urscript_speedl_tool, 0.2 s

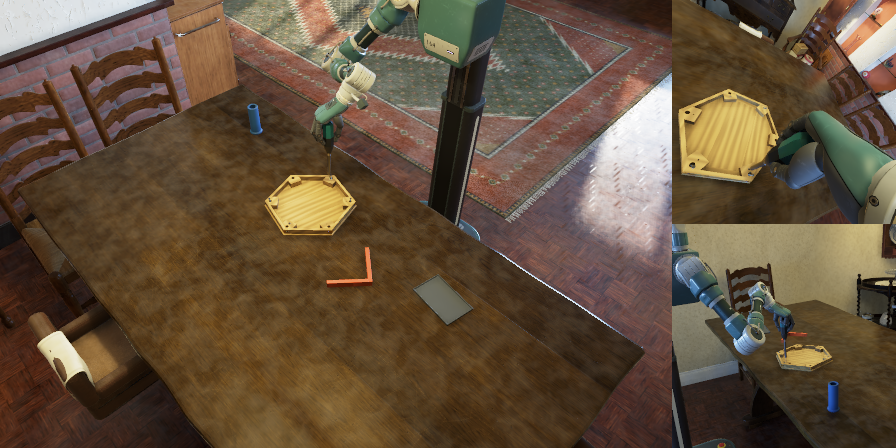R -46 1047 1370, -1 100 -4, -97 -2 -22, 25, tips 16 25 124, 23 65 125, 7 67 125, -10 43 56, -22 42 51. Base. Camera 2011, -1 72 69, 100 2 0

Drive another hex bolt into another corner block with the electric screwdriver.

speedl(in_tool([0.003, -0.001, -0.005, 0.00, 0.00, 0.00]), a=5)
rq_move(228)
set_thumb([0.000, 0.000, 0.000])
set_index([0.000, 0.000, 0.000])
set_middle([0.000, 0.000, 0.000])
set_ring([0.000, 0.000, 0.000])
set_little([0.000, 0.000, 0.000])
set_base([0.000, 0.000, 0.00])
